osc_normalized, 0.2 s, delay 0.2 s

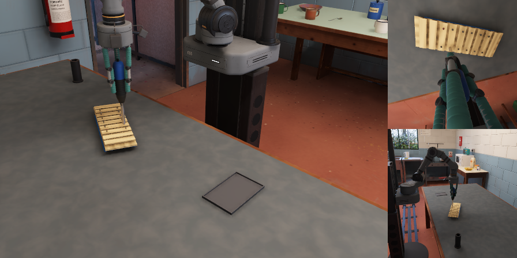R 496 6 170, 0 0 -100, 47 -88 0, 34. Base. Camera 1081 915 612, -62 -61 -49, -71 71 1

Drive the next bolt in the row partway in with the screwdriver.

[0.000, 0.001, 0.091, 0.001, -0.002, 0.009, 0.68, 0.000, 0.000, 0.000]
